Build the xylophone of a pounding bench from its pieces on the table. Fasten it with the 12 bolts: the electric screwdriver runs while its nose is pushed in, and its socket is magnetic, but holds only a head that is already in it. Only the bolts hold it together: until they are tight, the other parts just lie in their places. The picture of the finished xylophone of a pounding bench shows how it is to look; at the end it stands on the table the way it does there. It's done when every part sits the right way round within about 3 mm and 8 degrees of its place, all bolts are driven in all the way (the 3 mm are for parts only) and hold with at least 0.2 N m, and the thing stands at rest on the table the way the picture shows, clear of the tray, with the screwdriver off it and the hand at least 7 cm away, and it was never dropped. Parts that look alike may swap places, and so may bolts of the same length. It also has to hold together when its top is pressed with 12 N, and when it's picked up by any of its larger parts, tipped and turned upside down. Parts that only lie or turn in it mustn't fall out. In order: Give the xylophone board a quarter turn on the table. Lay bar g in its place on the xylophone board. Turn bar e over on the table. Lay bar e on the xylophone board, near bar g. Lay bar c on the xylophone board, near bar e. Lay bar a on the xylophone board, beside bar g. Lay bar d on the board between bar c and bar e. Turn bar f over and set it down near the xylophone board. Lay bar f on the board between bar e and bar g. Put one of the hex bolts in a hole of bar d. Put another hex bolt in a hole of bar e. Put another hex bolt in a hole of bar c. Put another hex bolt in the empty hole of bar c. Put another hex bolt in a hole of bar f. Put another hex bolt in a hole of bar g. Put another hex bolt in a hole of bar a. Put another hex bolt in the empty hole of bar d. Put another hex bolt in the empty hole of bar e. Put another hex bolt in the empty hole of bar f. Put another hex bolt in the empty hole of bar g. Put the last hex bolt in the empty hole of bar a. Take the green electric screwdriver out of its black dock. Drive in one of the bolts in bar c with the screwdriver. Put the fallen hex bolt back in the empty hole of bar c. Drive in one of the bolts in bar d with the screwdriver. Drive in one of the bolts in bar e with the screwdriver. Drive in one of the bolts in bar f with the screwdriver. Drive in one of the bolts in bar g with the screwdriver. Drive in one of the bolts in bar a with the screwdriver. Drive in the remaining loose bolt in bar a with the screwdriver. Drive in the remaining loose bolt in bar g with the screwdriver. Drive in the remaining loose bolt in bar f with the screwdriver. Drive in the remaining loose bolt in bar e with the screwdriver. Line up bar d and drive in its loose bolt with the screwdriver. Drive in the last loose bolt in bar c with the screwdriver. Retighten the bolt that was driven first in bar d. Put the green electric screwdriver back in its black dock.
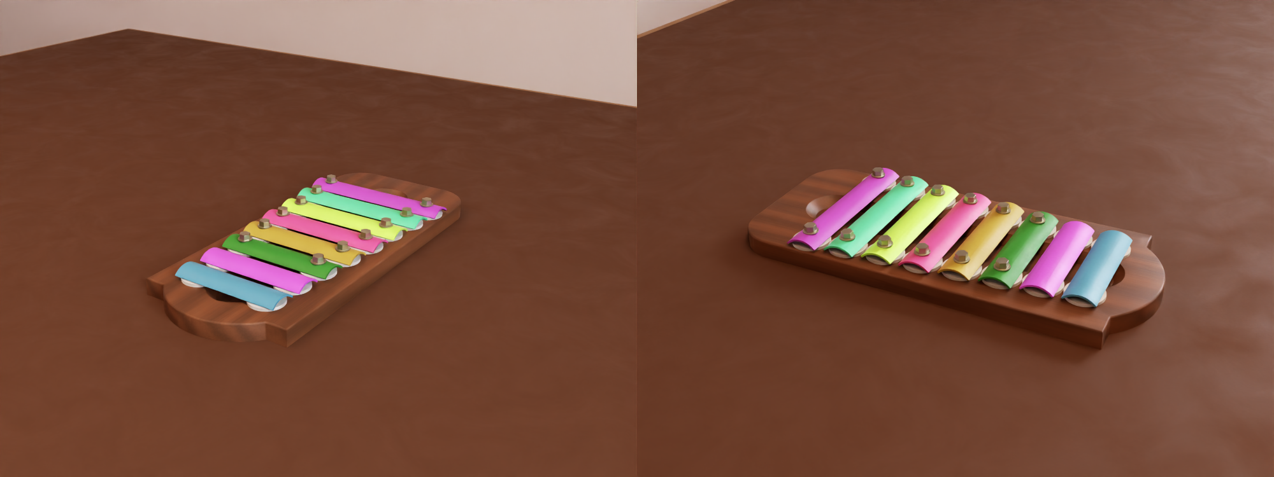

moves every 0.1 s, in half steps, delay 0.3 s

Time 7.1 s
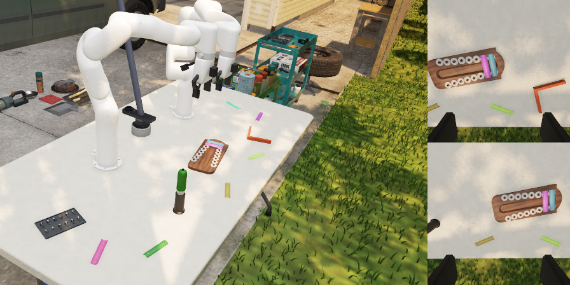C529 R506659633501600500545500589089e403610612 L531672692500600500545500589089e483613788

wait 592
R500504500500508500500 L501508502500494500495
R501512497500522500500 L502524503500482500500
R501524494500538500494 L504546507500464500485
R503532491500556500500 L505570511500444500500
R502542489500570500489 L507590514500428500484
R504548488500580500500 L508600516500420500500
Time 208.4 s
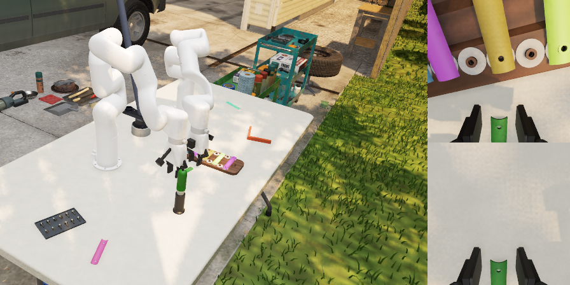C529 R486743605500600500422500563040e414610618 L508743632500600500578500438040e479627718

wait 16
R500500500500500500468 L500500500500500500468
R500502500 L500502500
R503504501 L500504500
R503508501 L500510500
R504512502 L499512498
R499514503 L499514498
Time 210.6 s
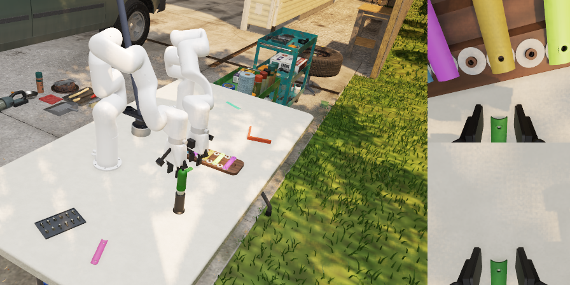C529 R486744605500600500422500563036e414610618 L508743632500600500578500438031e479627718

R501512502 L499512498
R501510502 L500512500
R501510502 L500510500
R501506502 L499506498
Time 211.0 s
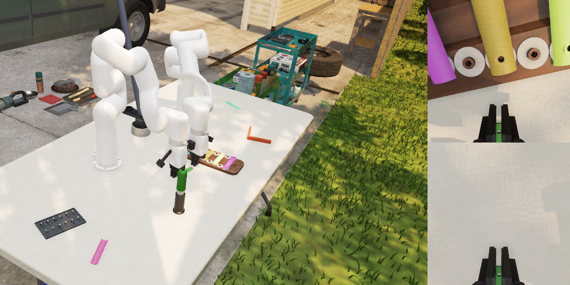C529 R487746605500600500422500563006e417610617 L508745632500600500578500438006e479628717

R502506503 L498504497
R503504505 L494504494
R504502507 L494502494
R506502508 L493502493
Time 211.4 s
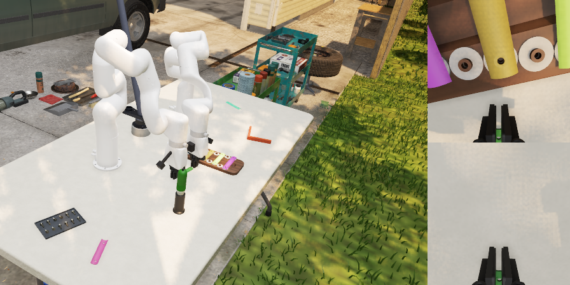C529 R487748605500600500422500563006e419610617 L508747632500600500578500438006e479629716

R507502510 L493502490
R508502512
L492502491
hold
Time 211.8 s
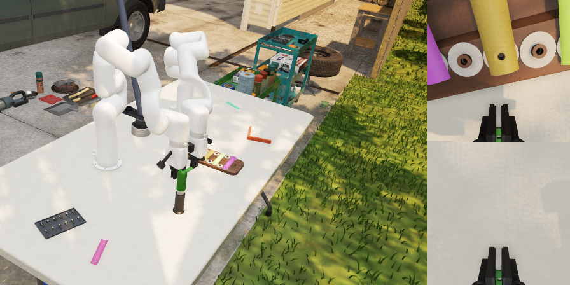C529 R487748606500600500422500563006e420610617 L507748631500600500578500438005e479630715

hold
hold
hold
hold
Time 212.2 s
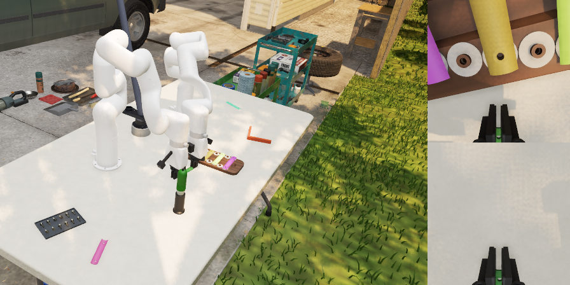C529 R487748606499600499423500563006e420610617 L507748631500600501578500438005e479630715

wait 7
Le485506496
Le467510493
Le454516492
Le448520491
Le448522491
R507494510 L491492489
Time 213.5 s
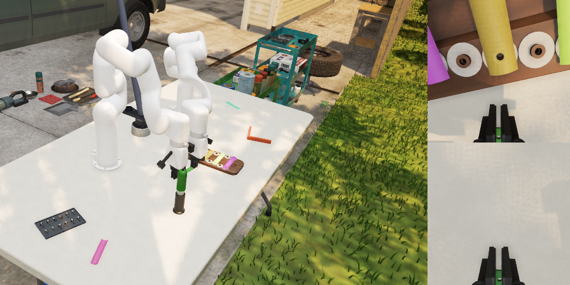C529 R487748606499600499423500563006e420610617 L507748631500600501578500438005e476631714

R507482510 L490480492
R509466511 L493464493e493488514
R513458516502496499500 L493454497
R523466531502492499500 L501464516497496502500
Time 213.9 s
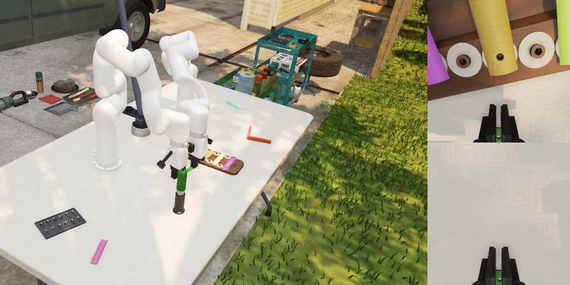C529 R487748606499600500423500563006e420610617 L507748631500600501578500438006e468634713

R534480547501490497500 L509476535497492502500
R542490563501486497500 L514490551497490502500
R545494571502486499500 L517492561497488502500
R550494579503484498500 L523494567496486501500
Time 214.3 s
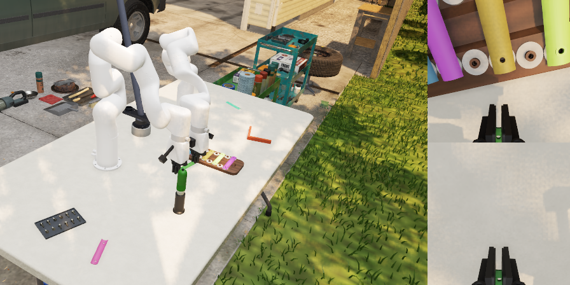C529 R489741609499600500421499562006e414610619 L508741634501600501579500439006e467630717

R550496579503484498500 L521494565496488501500
R549496581502484496500 L521494565498488501500
R550496582502484496500 L524492566498486501500e515472545
R545496576502486496500 L520496559498488501500
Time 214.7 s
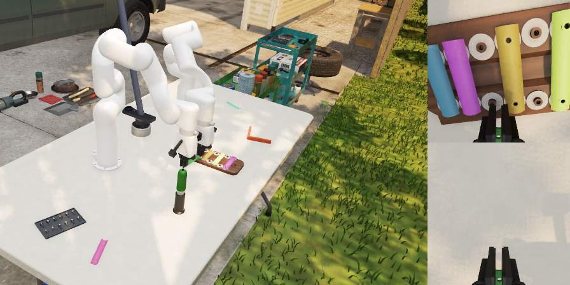C529 R496740621499600499416499555006e419610619 L514740648501600501584500446006e470623725

R541494569503486498500 L517498551496490501500
R531498554503490498500 L512498533496492501500
R523502542502492496500 L508502519
R515508526 L501508504498498501500
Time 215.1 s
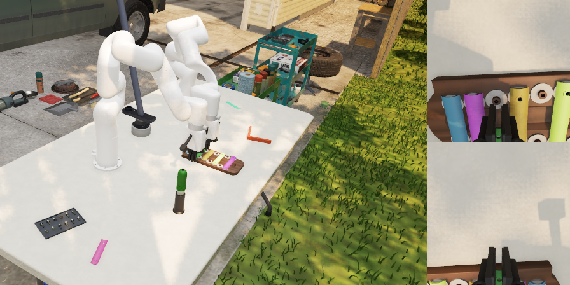C529 R505741635499600499412499547006e428612620 L520740664501600501589500455006e473618734

R513508520 L498512497
R506506513 L495506489
hold
hold
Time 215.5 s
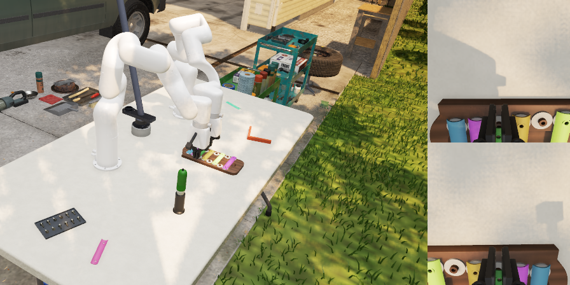C529 R509742642499600499410500543006e433613621 L523741671500600501591500458006e476616738

hold
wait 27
R507498510 L496498486
R507500510
R507500510 L496498486
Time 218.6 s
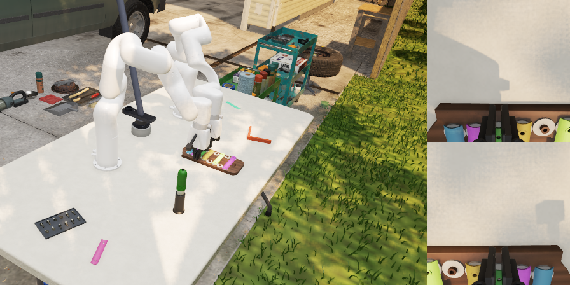C529 R509743642499600499409500542006e434614621 L523743671500600502591500459006e475616736

R507500510 L496498486
R507498510502498499500
hold
hold
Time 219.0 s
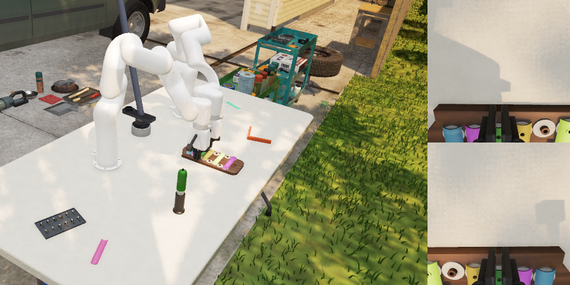C529 R509744642499600499409500542006e434614621 L523743671500600502591500459006e475617736

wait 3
R504498509 L495496489
R504498507 L497498492
R502498503 L498498494
R501500502 L501498497
R500500500 L500500500
R498498497 L502500503
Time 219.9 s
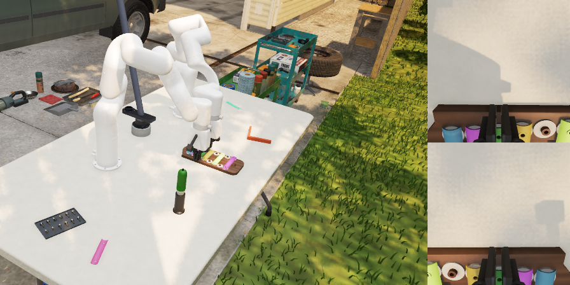C529 R510744642499600499409500542006e435614621 L523744671500600501591500459005e475617735

R498492494 L503492505
R497482492 L504480507
R498474494500500500510 L502474506500500500510
R497476492 L503476508
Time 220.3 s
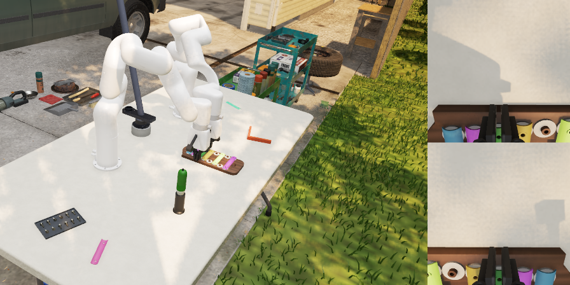C529 R509744642500600500409500541006e434614621 L523744671500600500591500458006e475616736

R495476489500500500523 L505476511500500500524
R494476484 L507476514
R494476484500500500521 L507476514500500500528
R493480486 L506476513
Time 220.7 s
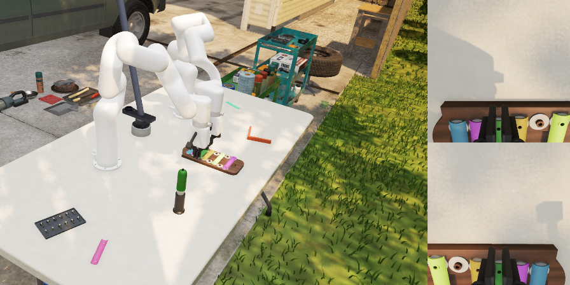C529 R509739640500600500409500541011e430613621 L523739673500600500591500458006e478614742

R493482490500500500508 L504480509500500500514
R497486492 L503488508
R499492496 L502494506
hold
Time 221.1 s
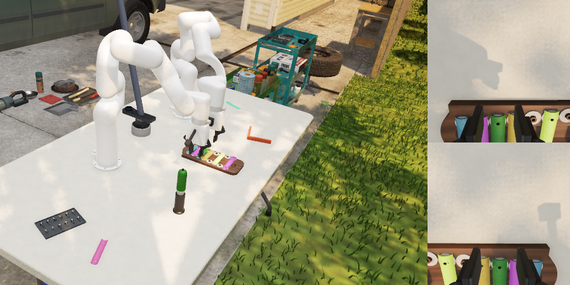C529 R508734637500600500409500541041e425611621 L525734675500600499591499458040e487611751

hold
hold
hold
hold
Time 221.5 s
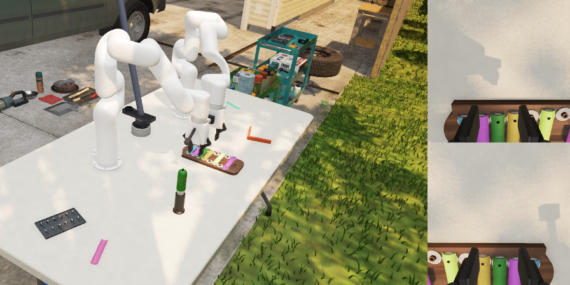C529 R507732636500600500409500541045e423611621 L525732676500600499591499458045e494611757

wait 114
L501500502
L507500514500496500500
L515500531500492500503
L531500554500486500503
L539500570500482500496e543510579
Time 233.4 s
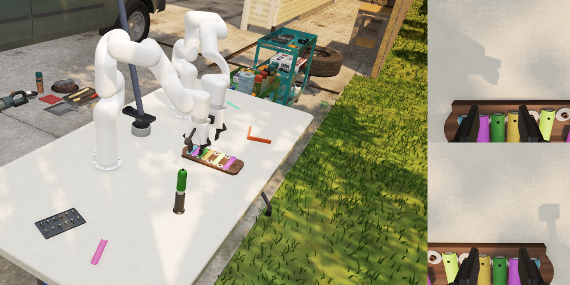C529 R507733636500600500409500541045e423611621 L525732677500600500591499458045e494611757

L548502586501478502500
L548502591501478502491
L552500593500478500500e501516581
L552502590502478499500
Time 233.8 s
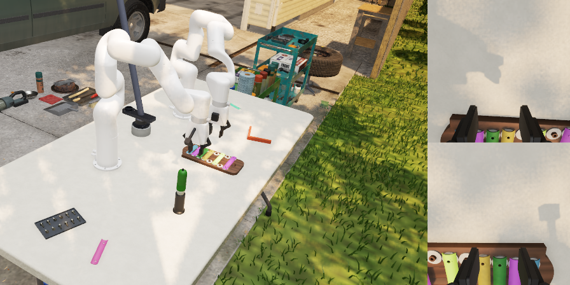C529 R507733636500600500409500541045e423611621 L531732687501600499594499467048e502612769

L554502592502476499500e484516566
L550502594503476501496
L551502596501476502500e473516557
L545502593501478502500
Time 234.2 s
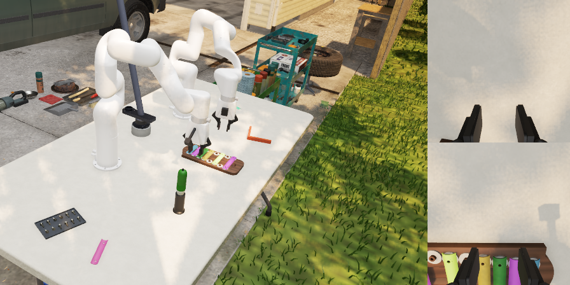C529 R507733636500600500409500541045e423611621 L542732706501600499598499483039e503615786

L545502597502476499500e464514543
L538502597502476499496
L533502596500476500500
L529502601500476500500e456512527
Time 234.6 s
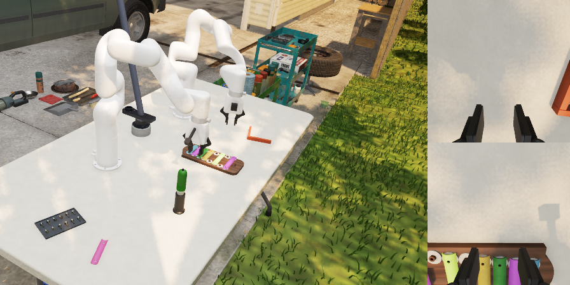C529 R507733636500600500409500541045e423611621 L552733725500600499600500500035e497619798

L523502600502476499500e457514526
L520502602503476501496
L514500604501476502500e452512515
L508500605500476500500
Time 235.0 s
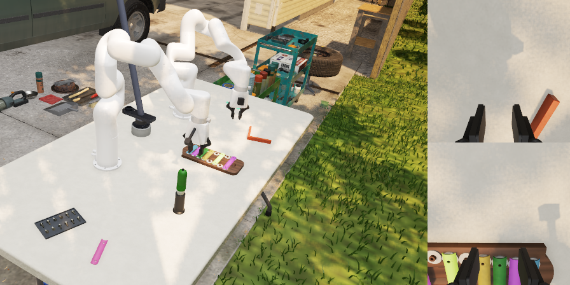C529 R507733636500600500409500541045e423611621 L560733746500600499598500517031e488622806

L503502609502476499500e446514509
L498502605502478499496
L495502604500476500500
L495500601500478500500e466508499
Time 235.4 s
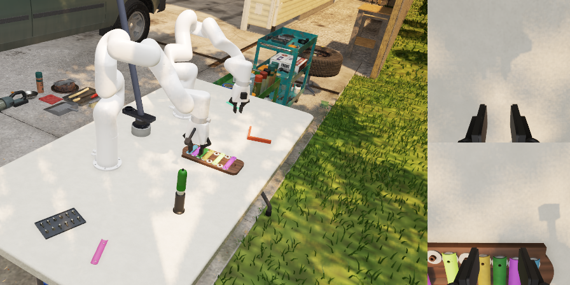C529 R507733636500600500409500541045e423611621 L563733768500600499594500535027e478624809

L496500606501476502500
L495500604501476502497e480506499
L496502603502478499500
L495506601502478499500e492504503
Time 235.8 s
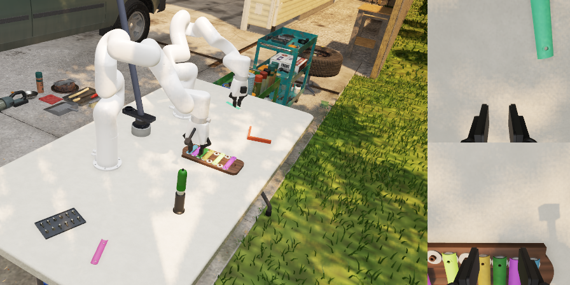C529 R507733636500600500409500541045e423611621 L562734790500600499587500550023e468627810

L496516582502482499500
L498530554500488500500
L499538524
L499536510502498499503
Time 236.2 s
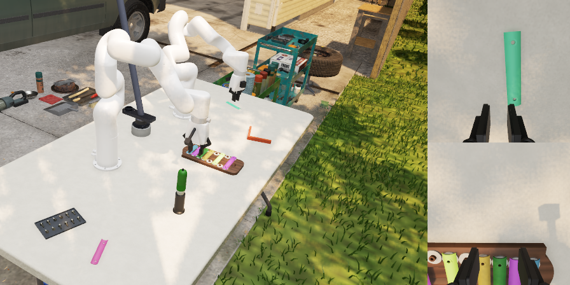C529 R507733636500600500409500541045e423611621 L561734812500600500577500563020e465628810

L499522498502500499503
L501508497500500500503
L501500497500500500497
hold
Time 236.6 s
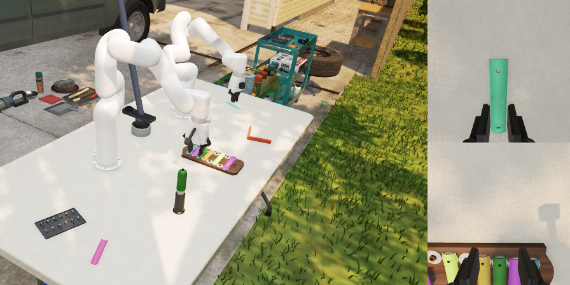C529 R507732636500600500409500541045e423611621 L560741820500600500574500568020e469628812

hold
hold
hold
hold
